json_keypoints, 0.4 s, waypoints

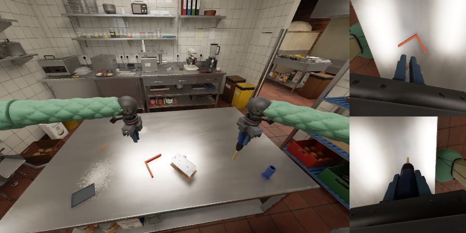R 535 -430 1066, 0 0 -100, -100 -8 0, 32. L 619 138 1064, 0 0 -100, 94 -34 0, 9. Camera 149 -14 1532, 81 -10 -58, -13 -99 0
{"right": {"points": [535.7, -429.9, 1185.7, 561.3, -428.0, 1065.6, 509.3, -432.3, 1065.7]}, "left": {"points": [618.5, 137.5, 1183.7, 632.8, 132.6, 1063.8, 605.3, 142.5, 1063.7]}}

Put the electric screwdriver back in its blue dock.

{"right": {"points": [494.3, -588.4, 1186.4, 514.0, -591.9, 1066.3, 472.9, -585.7, 1066.5]}, "left": {"points": [618.6, 137.6, 1183.5, 633.0, 132.7, 1063.6, 605.2, 142.7, 1063.4]}}
